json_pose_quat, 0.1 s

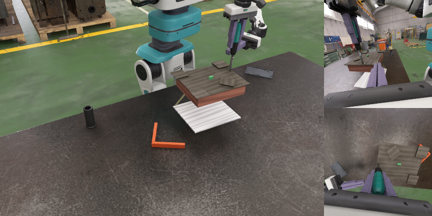R 485 -93 312, -8 2 -100, -28 -96 0, 27. L 399 11 214, 0 -99 -14, -100 0 0, 2. Base. Camera 1111 -1067 802, -60 54 -59, 67 74 0
{"right": {"position": [0.485, -0.093, 0.312], "rotation": [0.004, -0.989, 0.141, 0.039], "gripper": 0.027}, "left": {"position": [0.399, 0.011, 0.214], "rotation": [0.466, 0.532, -0.533, 0.464], "gripper": 0.002}, "base": [0.000, 0.000, 0.000]}

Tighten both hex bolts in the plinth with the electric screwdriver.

{"right": {"position": [0.485, -0.093, 0.313], "gripper": 0.000}, "left": {"gripper": 0.000}}
